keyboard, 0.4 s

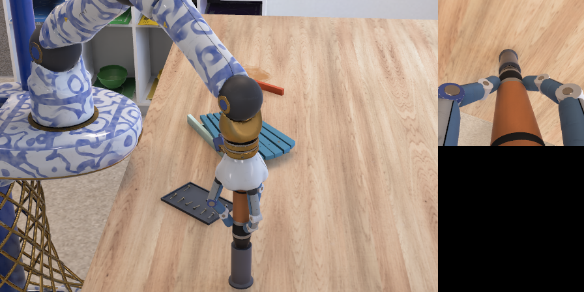R 42 758 1099, 3 100 5, 100 -3 -8, 28, tips 0 -23 146, 21 12 146, -16 10 145. Base. Camera 903, 0 48 88, 100 0 0

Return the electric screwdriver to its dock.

> f2 x28 thumb 0 -17 9 index 18 12 14 middle -17 10 13
